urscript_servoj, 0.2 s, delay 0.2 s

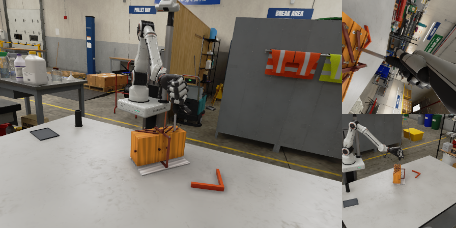R joints -55 15 117 1 -35 -61, 502 590 300, 89 34 -32, -33 94 7, 0, tips 91 136 113, 31 56 103, 8 52 79, -17 53 72, -42 62 70. Torso joints 482. Base. Camera 1173 1024 503, -81 -51 -30, -56 82 10
servoj([-0.9582, 0.2682, 2.0367, 0.0233, -0.6070, -1.0604])
rq_move(255)
set_thumb([0.091, 0.136, 0.113])
set_index([0.031, 0.056, 0.103])
set_middle([0.008, 0.052, 0.079])
set_ring([-0.017, 0.053, 0.072])
set_little([-0.042, 0.062, 0.070])
set_torso([0.482])
set_base([0.000, 0.000, 0.0000])

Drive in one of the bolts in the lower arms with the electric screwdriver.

servoj([-0.9607, 0.2540, 2.0476, 0.0362, -0.6102, -1.0838])
rq_move(254)
set_thumb([0.091, 0.135, 0.113])
set_index([0.031, 0.057, 0.098])
set_middle([0.008, 0.054, 0.079])
set_ring([-0.018, 0.055, 0.070])
set_little([-0.042, 0.063, 0.070])
